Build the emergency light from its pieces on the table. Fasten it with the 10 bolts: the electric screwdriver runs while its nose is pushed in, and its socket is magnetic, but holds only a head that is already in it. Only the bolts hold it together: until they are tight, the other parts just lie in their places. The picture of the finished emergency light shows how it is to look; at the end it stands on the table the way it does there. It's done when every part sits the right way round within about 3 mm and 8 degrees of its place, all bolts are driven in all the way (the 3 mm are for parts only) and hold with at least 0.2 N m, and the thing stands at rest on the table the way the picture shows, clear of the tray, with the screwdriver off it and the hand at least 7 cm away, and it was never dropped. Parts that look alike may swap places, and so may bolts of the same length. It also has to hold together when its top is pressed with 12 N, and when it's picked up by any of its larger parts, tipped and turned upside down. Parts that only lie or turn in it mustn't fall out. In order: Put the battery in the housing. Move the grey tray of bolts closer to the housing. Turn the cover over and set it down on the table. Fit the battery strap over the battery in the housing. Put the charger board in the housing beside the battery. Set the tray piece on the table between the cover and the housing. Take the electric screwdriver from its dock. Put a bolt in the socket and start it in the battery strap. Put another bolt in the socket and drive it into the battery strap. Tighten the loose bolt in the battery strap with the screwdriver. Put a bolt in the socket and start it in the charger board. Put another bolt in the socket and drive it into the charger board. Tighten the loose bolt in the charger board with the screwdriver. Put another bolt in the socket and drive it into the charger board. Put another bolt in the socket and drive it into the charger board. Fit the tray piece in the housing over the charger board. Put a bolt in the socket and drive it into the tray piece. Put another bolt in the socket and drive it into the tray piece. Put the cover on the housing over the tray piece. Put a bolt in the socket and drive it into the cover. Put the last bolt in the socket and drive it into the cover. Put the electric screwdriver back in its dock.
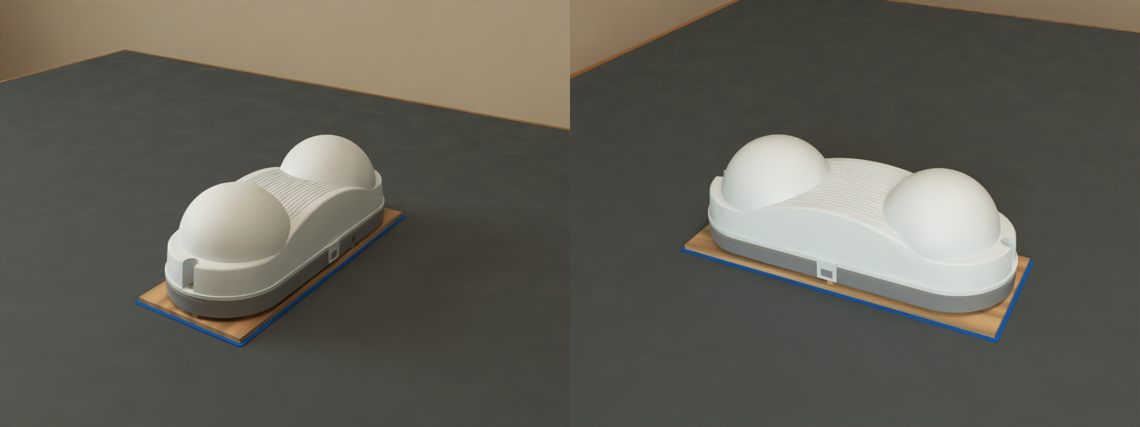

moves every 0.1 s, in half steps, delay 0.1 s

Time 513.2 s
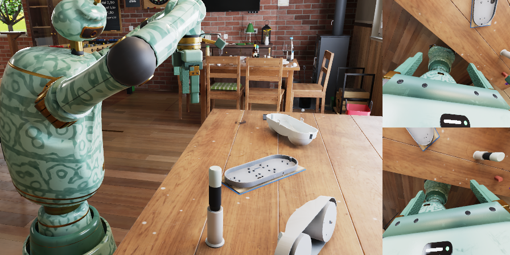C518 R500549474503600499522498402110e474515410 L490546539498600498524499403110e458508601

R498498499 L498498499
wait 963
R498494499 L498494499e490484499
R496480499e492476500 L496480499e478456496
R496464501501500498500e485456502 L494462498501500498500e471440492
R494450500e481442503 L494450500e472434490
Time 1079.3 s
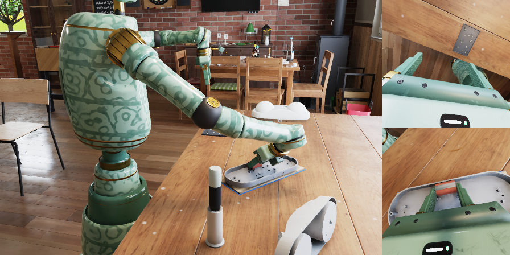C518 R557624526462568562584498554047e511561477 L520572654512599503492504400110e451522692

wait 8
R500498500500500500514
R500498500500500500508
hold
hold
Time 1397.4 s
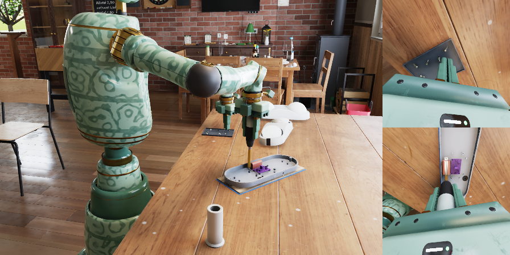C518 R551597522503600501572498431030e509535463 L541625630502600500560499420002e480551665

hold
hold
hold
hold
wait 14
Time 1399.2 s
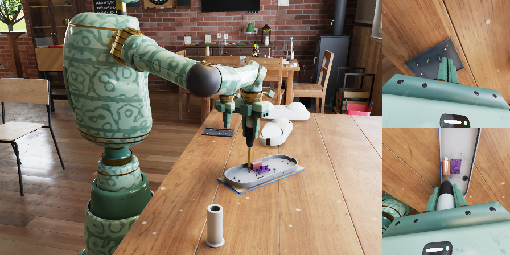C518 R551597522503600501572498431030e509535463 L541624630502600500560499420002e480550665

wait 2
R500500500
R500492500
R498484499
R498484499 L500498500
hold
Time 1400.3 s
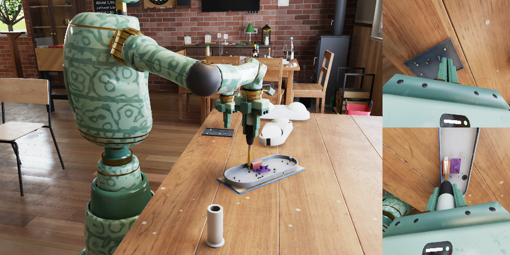C518 R551595522503600501573498431030e509534463 L541624630501600500560499420002e480550665

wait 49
R500494500 L499498496498498501500
R500488500 L499496489495494503500
R499482504 L499494475490486506500
R495476509502496499500 L498492462485480508500
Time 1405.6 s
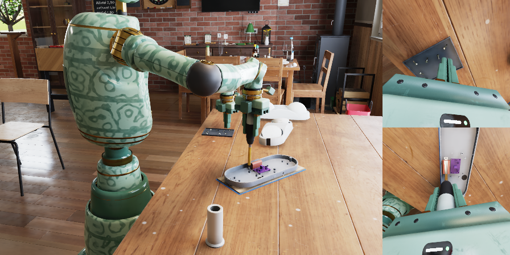C518 R551594522503600501572498431030e509534463 L541624629500600498562498422002e480550665

R493476517509492496500 L501490452481478509500
R493480525514486494500 L502490449478476511500
R493484533519482493500 L501490446478476511500
R491486539521480493500 L502490447480476511500
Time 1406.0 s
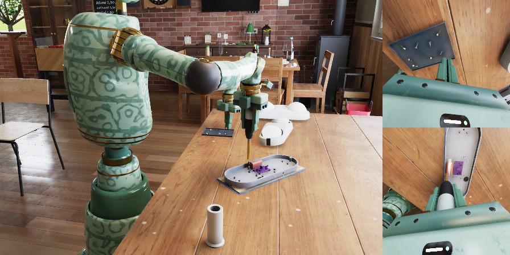C518 R550590525505600507576500435030e508533462 L541622620495599485574494433002e482551660

R489486540521480493500 L502490449480476511500
R487488540521480493500 L501490451478474511500
R487486540521480491500 L499490450479474509500
R489486540523480492500 L500490448479476509500
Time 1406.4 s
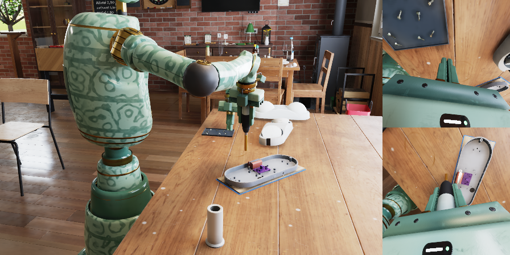C518 R548588534508597523585505448030e507534461 L542620608491594468586491449002e483552656

R489486540522480494500 L500488448478476511500
R489484540521480493500 L502486449478474511500
R486484542521478491500 L502488449480474511500
R487484540521478491500 L502488449478476511500
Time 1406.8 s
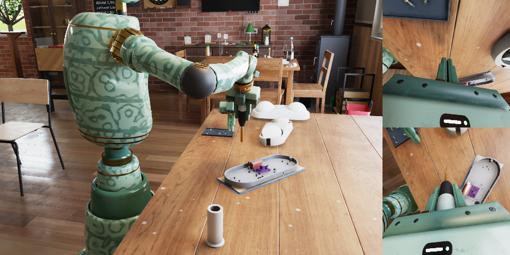C518 R546585543509592539593507463030e506535460 L542618597491588453594492468002e483554653

R487488538521480493500 L502488449478476511500
R487490538521482493500 L504488449478474511500
R488496534516486494500 L506494456481478509500
R491500531512490495500 L506498464485482508500
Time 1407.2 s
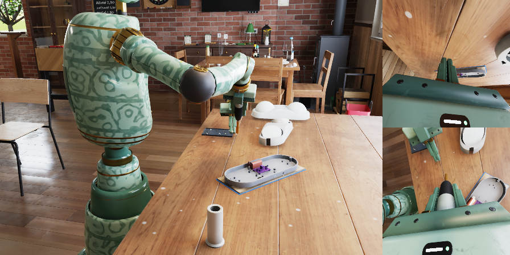C518 R543583552506583555598506480030e505538460 L543616585495577437599498489002e482558649

R496504522507494498500 L503502476490486506500
R499506512 L499504487
R498504506 L499502496496498499500
hold
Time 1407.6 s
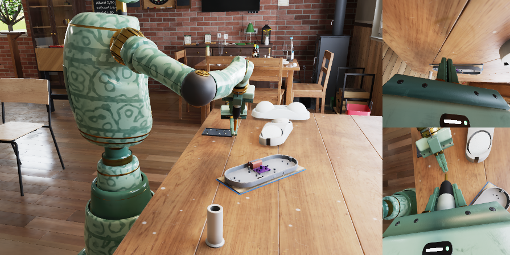C518 R543584556505581559599505484030e506540462 L543616580497573432600501497002e482559647

L500500500500500500500
R498498499
hold
hold
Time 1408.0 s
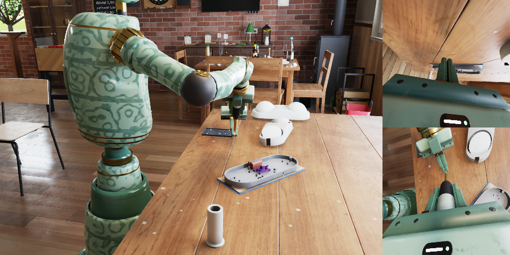C518 R543584557505581559599505484030e506540462 L543617580498573431600501497002e481560647

hold
hold
hold
hold
hold
L498498499
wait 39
R499500504
R500504508
R499510512
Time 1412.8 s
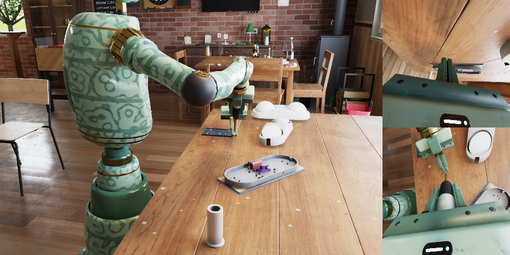C518 R543585557505581559599505484030e506540462 L543617580498573431600500497002e481560647

R499512512
R499512510
R500510508
R500508508
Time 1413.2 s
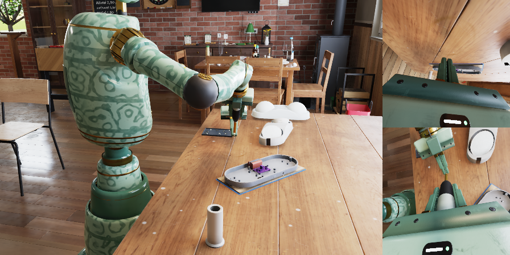C518 R543588560505581558599505484030e507542464 L543617580498573431600500497002e481560647

R500504506 L499498502
R499502504
R496500501
R496500499
